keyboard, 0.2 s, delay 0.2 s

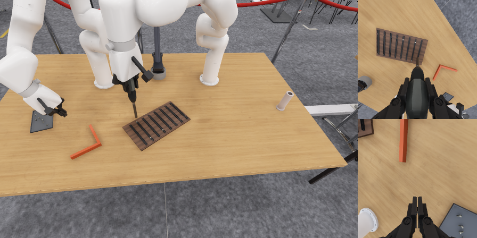R -511 666 575, 37 93 9, -71 34 -62, 2. L -150 436 520, 0 100 1, -60 1 -80, 30. Camera 1514, 4 77 64, 100 -6 0

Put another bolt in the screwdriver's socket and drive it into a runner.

R> d28 r4 s8 i6 e5 x2 L> a1 f1 x30
